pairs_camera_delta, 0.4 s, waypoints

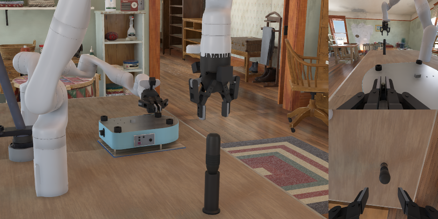R 125 2 1208, -1 97 24, 89 -10 45, 62. L -29 -8 1914, 24 33 -91, -97 4 -24, 8. Camera 565, 1 -97 -24

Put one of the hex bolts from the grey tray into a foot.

R: position x=+0 y=+0 z=+0 rotation rx=-0.4 ry=+0.2 rz=-0.1 | L: position x=+1 y=+0 z=+0 rotation rx=+0.3 ry=-0.2 rz=-0.4 grip=-2
